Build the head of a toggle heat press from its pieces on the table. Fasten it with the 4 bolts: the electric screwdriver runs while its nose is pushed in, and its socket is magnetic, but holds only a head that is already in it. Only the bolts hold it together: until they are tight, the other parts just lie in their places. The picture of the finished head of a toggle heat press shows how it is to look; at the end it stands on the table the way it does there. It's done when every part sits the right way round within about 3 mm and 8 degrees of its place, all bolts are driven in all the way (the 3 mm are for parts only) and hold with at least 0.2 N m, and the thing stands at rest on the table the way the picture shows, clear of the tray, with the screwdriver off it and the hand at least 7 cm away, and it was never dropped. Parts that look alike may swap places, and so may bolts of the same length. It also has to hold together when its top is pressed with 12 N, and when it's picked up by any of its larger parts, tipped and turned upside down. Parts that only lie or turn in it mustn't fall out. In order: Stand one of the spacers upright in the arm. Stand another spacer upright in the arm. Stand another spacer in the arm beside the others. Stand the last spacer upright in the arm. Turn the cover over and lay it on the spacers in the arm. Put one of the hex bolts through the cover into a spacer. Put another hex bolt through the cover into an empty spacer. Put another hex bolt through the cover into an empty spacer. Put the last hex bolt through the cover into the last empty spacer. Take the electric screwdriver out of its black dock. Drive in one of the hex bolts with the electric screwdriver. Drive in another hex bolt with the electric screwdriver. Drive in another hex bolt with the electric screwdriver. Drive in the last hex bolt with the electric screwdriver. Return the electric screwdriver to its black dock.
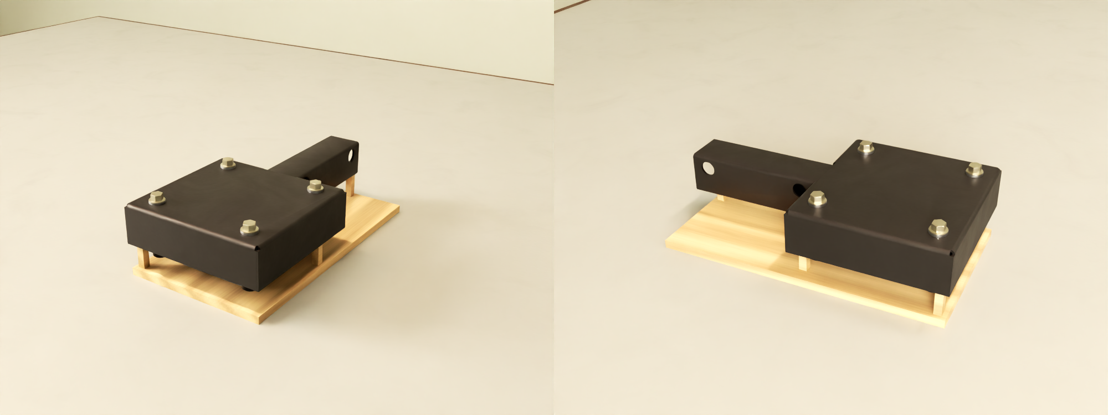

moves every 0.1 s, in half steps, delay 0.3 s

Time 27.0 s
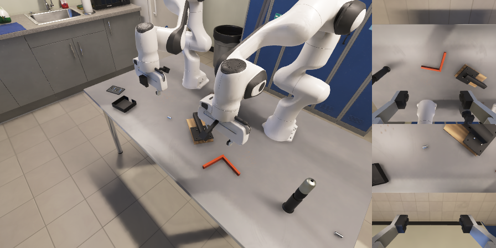C544 R463639449500600500570500429080e504552556 L536638373500600500430500571080e627549442

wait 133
L501502496500502500460
L506506484499504502460
L511512467497508503460
L519520445496514505460
L525528429496520505466
L531534413495524506500
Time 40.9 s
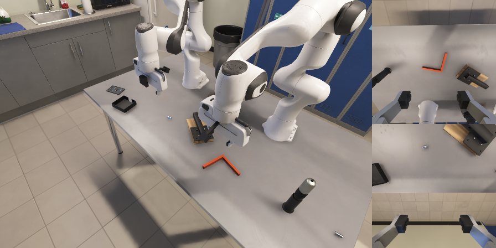C544 R463639449500600500570500429080e504552556 L537639371500600500431500573065e626549442

L532536409495526509500
L534538407495526509500
L535538408495526509500
L542536412495526509500
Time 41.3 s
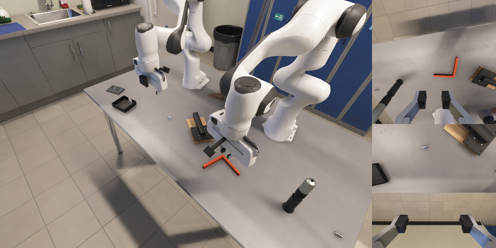C544 R463639449500600500570500429080e504552556 L542645355496600497444500583023e624551436

L553534416495526509500
L560534422495526509500
L567536426495526509500
L572536433496526510500
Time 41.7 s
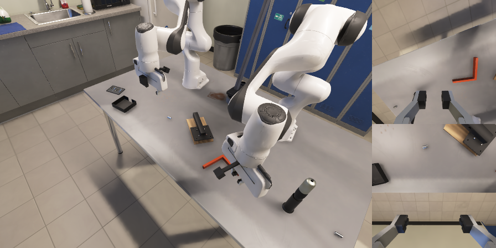C544 R463639449500600500570500429080e504552556 L551653336489599496462499592023e620554427

L577538440496526510500
L580538445498524509500
L585536449498524509500
L588536455499524510500
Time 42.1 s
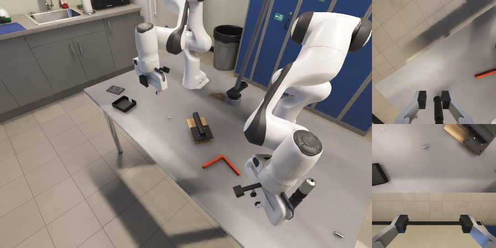C544 R463639449500600500570500429080e504552556 L565661321481598497481500598023e621557419

L589536459499524510500
L587536462501524508500
L588536463501526508500
L591536466502526510500
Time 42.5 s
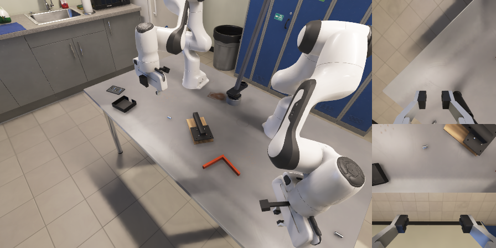C544 R463639449500600500570500429080e504552556 L583669311474597500500500600023e624561411

L592538471502526510500
L594540481502526510500
L594540492502528510500
L598536501502528510500
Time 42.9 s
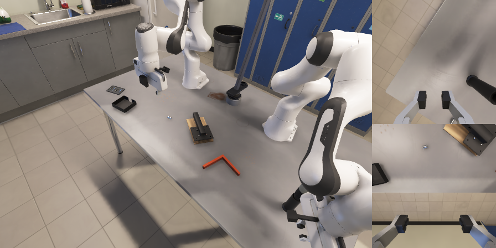C544 R463639449500600500570500429080e504552556 L602676303469595507520500598023e630566402

L596536509503528508500
L596540518505528510500
L594542524506528508500
L594540529506528508500
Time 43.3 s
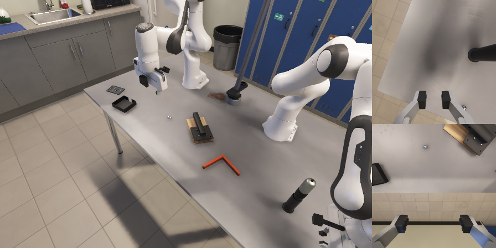C544 R463639449500600500570500429080e504552556 L622685302464592516541500591023e638571395

L587536531506526508500
L579534532505524507500
L563530528505520504500
L545520518503514503500
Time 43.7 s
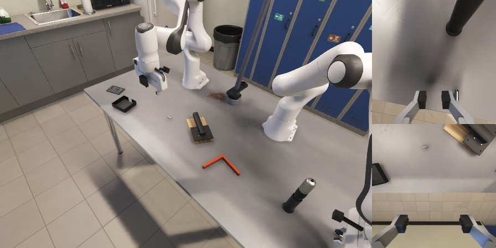C544 R463639449500600500570500429080e504552556 L642693307463589527559500581023e646576390

L528512511503508503500
hold
L502502501
hold
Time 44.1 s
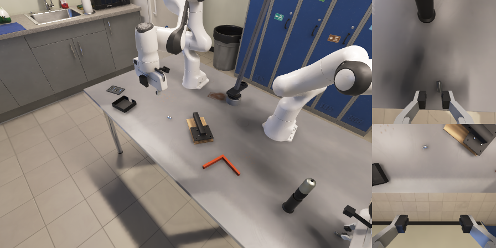C544 R463639449500600500570500429080e504552556 L654698312464587534569501572023e652580388

hold
hold
L500500500
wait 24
L503508500501496498500
L504518501501490498500
L507530504500486500500
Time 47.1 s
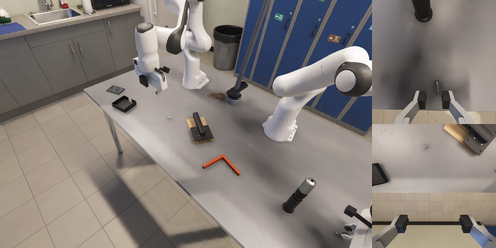C544 R463639449500600500570500429080e504552556 L655699313464587535570500572023e652581388

L507536504499484502500
L506536505500488500500
L503530503500492500500
L501522498
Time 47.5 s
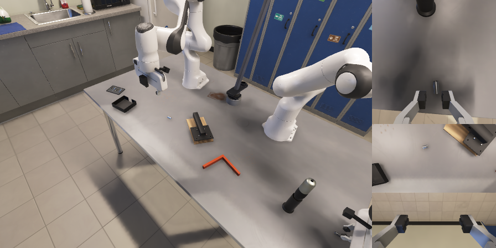C544 R463639449500600500570500429080e504552556 L656703313462587532564500577023e653582387

L501520498
L499514502
L500506500
hold
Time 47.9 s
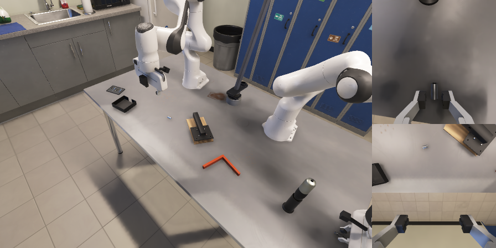C544 R463639449500600500570500429080e504552556 L657709313460586530560500580023e654585385

L500502500
hold
hold
hold
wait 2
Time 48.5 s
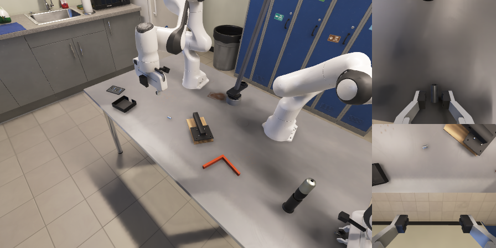C544 R463639449500600500570500429080e504552556 L657711313460587530560500580023e655586384

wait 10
L500500500500500500476
hold
hold
hold
hold
hold
hold
hold
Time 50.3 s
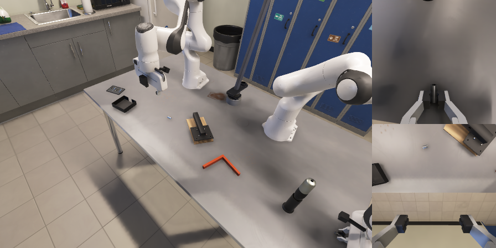C544 R463639449500600500570500429080e504552556 L657711313460587530560500580011e655586384

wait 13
L500492500
L500478500
L499454502
L495430506498498499500
L489412509498496496500
L485402511497496495500
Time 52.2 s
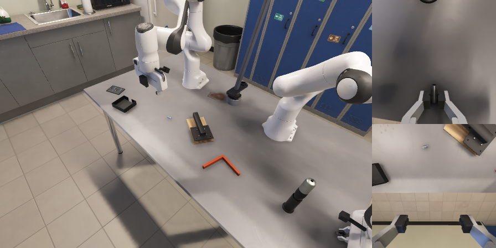C544 R463639449500600500570500429080e504552556 L657709313460587530560500580011e654585385

L482398514498496496500
L484394515498496496500
L481392515498496496500
L480392514497496495500
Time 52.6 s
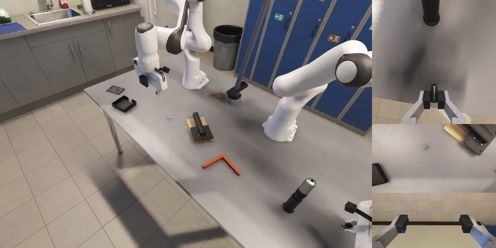C544 R463639449500600500570500429080e504552556 L654692315461588527558500581011e652573394

L476394516495494493500
L469398520497492492500
L456406526495490490500
L444416531493488486500
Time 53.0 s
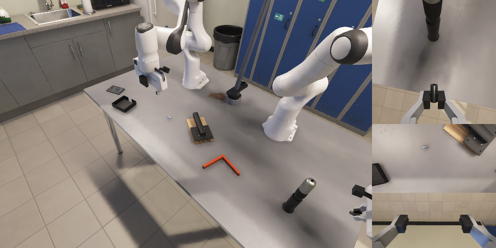C544 R463639449500600500570500429080e504552556 L651669318464590524555500583011e648561407

L433430537492484482500
L424444545490482481500
L418462551492480479500
L413478554490480478500
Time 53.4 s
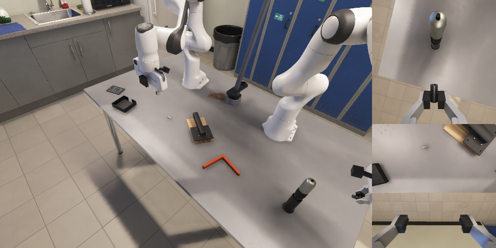C544 R463639449500600500570500429080e504552556 L642649324469594517548500588011e644552424

L410490557491480476500
L409496558493480475500
L409498558494480473500
L409500556496480475500
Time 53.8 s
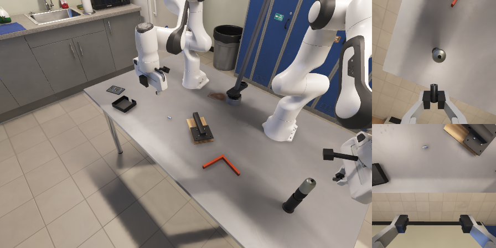C544 R463639449500600500570500429080e504552556 L625641334482598507534500594011e640548443

L409502556496480475500
L407504557497480476500
L410500560498478475500
L413498560498478475500
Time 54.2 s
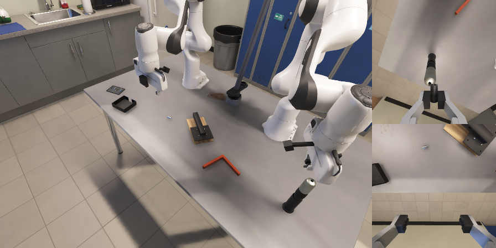C544 R463639449500600500570500429080e504552556 L606640346500600500519500598011e637547454

L415498564501478474500
L415502566502478473500
L415500569502476473500
L415500572505476473500
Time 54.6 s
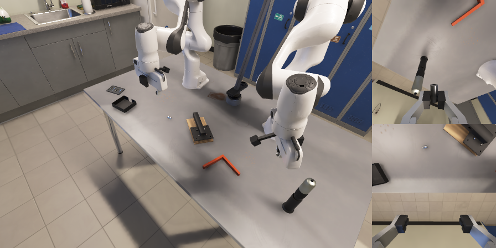C544 R463639449500600500570500429080e504552556 L587640358519598499502500600011e633548457

L420498573507476474500
L424500574508478473500
L426500576510476474500
L424500577511476472500
